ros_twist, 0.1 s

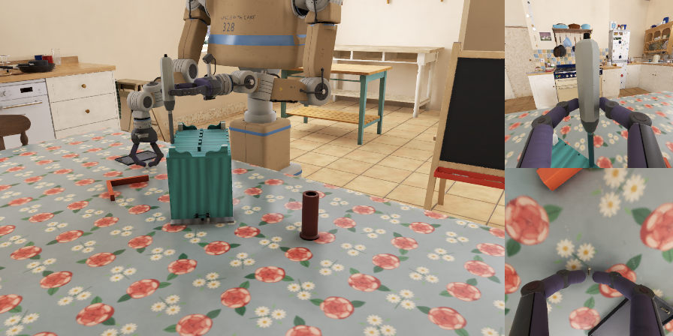R 430 -173 7, 0 0 -100, 49 -87 0, 8, tips 0 -12 130, 0 12 130. L 568 155 323, 98 -22 -1, -22 -98 0, 23, tips 0 21 145, 0 -19 146. Base. Camera 1268 1015 494, -72 -61 -33, -64 77 -1

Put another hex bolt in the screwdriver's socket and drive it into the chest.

right_twist: {linear: {x: 0.000, y: 0.000, z: 0.000}, angular: {x: 0.00, y: 0.00, z: 0.00}}
right_gripper: {position: 0.008}
right_thumb: {thumb_x: 0.000, thumb_y: 0.000, thumb_z: 0.000}
right_index: {index_x: 0.000, index_y: 0.000, index_z: 0.000}
left_twist: {linear: {x: 0.000, y: 0.000, z: 0.000}, angular: {x: 0.00, y: 0.00, z: 0.00}}
left_gripper: {position: 0.008}
left_thumb: {thumb_x: 0.000, thumb_y: 0.000, thumb_z: 0.000}
left_index: {index_x: 0.000, index_y: 0.000, index_z: 0.000}
cmd_vel: {linear: {x: 0.000, y: 0.000}, angular: {z: 0.00}}
